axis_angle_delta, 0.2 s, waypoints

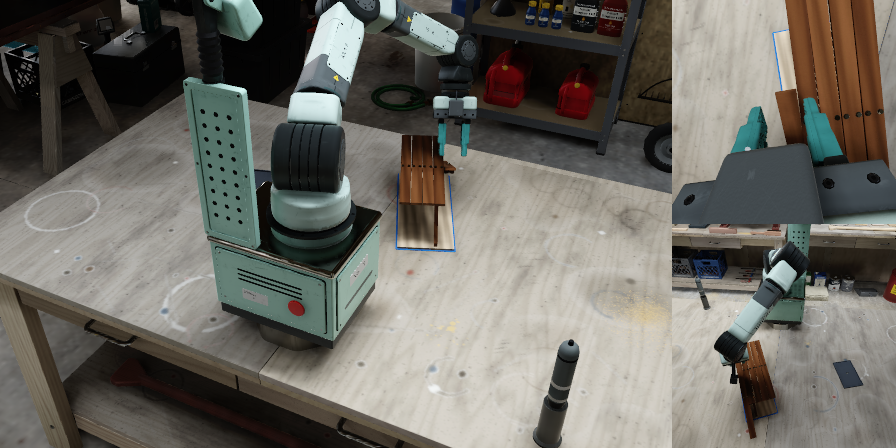R 477 -141 177, -42 -18 -89, -38 92 -1, 40. Camera -927 -554 1003, 72 37 -58, 45 -89 -1

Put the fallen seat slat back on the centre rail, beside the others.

position: -0.1 0.1 -0.5; rotation: 0.16 0.81 -0.56 0.6
